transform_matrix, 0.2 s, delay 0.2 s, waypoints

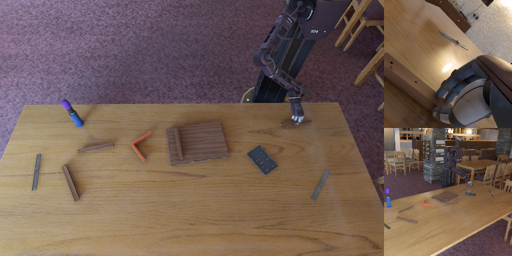R 506 -101 21, 30 3 -95, 95 11 30, 12, tips 13 25 105, 20 48 106, 5 51 105, -9 34 51, -18 34 47. Base. Camera 1259 -749 1180, -52 2 -85, 2 100 2
matrix: -0.119 0.947 0.298 0.506 0.993 0.114 0.033 -0.101 -0.002 0.300 -0.954 0.021; gripper: 0.012; thumb: 0.013 0.025 0.105; index: 0.020 0.048 0.106; middle: 0.005 0.051 0.105; ring: -0.009 0.034 0.051; little: -0.018 0.034 0.047
base: 0.000 0.000 0.000

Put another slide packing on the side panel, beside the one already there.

matrix: -0.128 0.977 0.170 0.510 0.992 0.126 0.023 -0.100 0.001 0.171 -0.985 0.021; gripper: 0.000; thumb: 0.013 0.030 0.103; index: 0.020 0.045 0.104; middle: 0.005 0.050 0.105; ring: -0.009 0.034 0.052; little: -0.018 0.034 0.046
base: 0.000 0.001 0.000
